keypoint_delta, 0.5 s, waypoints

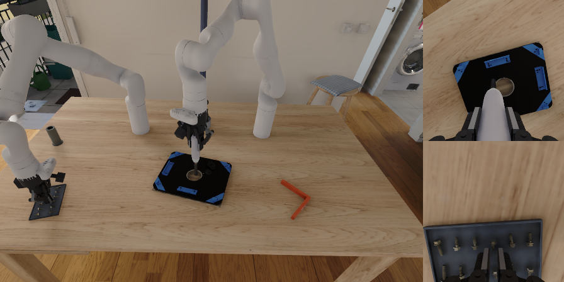R -590 745 533, 0 100 0, 19 0 -98, 8. L -36 534 623, 0 100 1, -86 0 50, 30. Camera 783, 2 64 77, 100 -4 0

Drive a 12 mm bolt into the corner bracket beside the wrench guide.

R499508500499501505501500496 L500499500526500485474500515
